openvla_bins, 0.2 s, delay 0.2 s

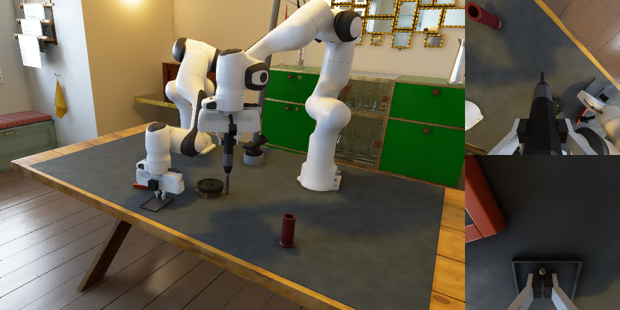R -280 159 1303, -2 94 35, 90 17 -40, 3. L -13 -45 1093, -3 93 35, -99 1 -12, 32. Camera 633, 3 -94 -35

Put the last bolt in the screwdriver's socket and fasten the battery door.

129 127 130 128 129 128 17 128 128 128 128 128 128 0
